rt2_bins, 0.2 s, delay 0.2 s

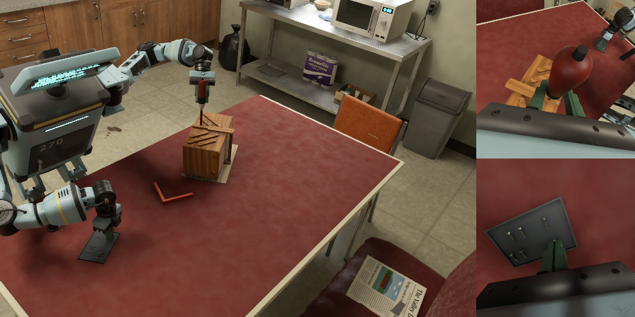R 502 -69 20, 1 0 -100, -41 91 -1, 2. L 344 524 316, 53 -49 -69, -68 -73 0, 33. Base. Camera 1482 -586 1174, -51 63 -59, 73 68 8

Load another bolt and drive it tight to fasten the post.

0 144 145 146 114 96 170 255 128 128 128 128 128 128 203 128 128 128
